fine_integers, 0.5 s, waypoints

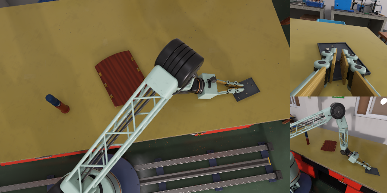R 460 -874 26, -8 -96 -27, -100 8 0, 11. Base. Camera 107 -308 1235, 30 -3 -95, -13 -99 -1
45986,-87427,2561,13364,-14523,10120,1079,0,0,0

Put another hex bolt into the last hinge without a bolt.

46007,-87424,2550,13368,-14524,10123,0,3,11,2
